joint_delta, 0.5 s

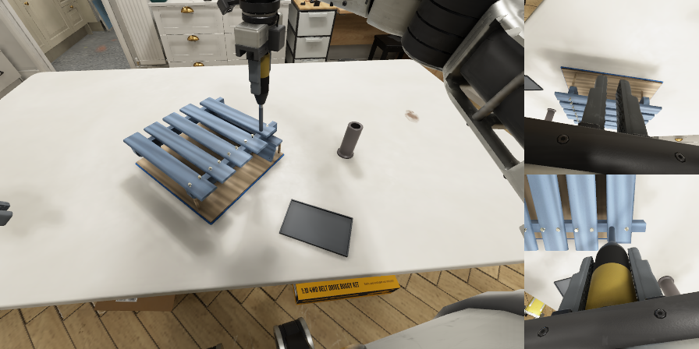R joints 99 18 -90 56 -85 97 -12, 574 -139 220, 1 0 -100, 76 -64 1, 36. L joints 49 91 -45 121 108 -67 -32, 374 302 185, 25 -43 -87, 86 51 0, 12. Torso joints 349. Base. Head -15 49. Camera 115 -20 459, 64 -17 -75, -26 -97 0

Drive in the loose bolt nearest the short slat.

R502500501498502505497484 B500500500 E500500
